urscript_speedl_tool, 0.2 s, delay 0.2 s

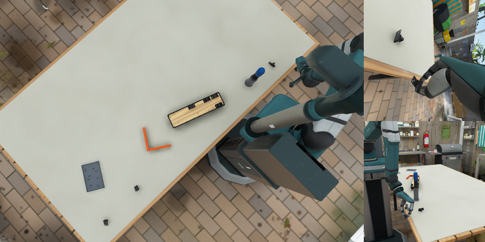R 657 1337 445, 39 92 7, -17 0 98, 7, tips 16 29 124, 17 57 126, 6 45 63. Base. Camera 1386, 1 99 11, 100 -1 0

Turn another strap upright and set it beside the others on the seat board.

speedl(in_tool([0.000, 0.000, 0.000, 0.00, 0.00, 0.00]), a=5)
rq_move(255)
set_thumb([0.000, 0.000, 0.000])
set_index([0.000, 0.000, 0.000])
set_middle([0.000, 0.000, 0.000])
set_base([-0.318, 0.000, 0.00])
